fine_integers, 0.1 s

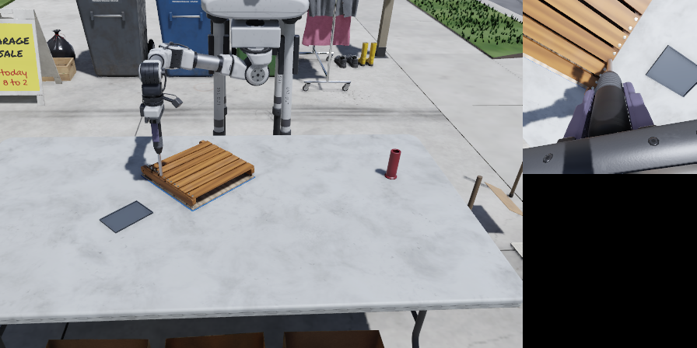R 679 -359 979, 0 -1 -100, 100 -4 0, 34. Base. Camera 2082 -106 1727, -84 7 -54, 6 100 2
67851,-35889,97938,22648,21706,-104,3385,0,0,0

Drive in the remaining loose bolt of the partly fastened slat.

67853,-35899,97517,22687,21739,-73,2041,-6,23,0
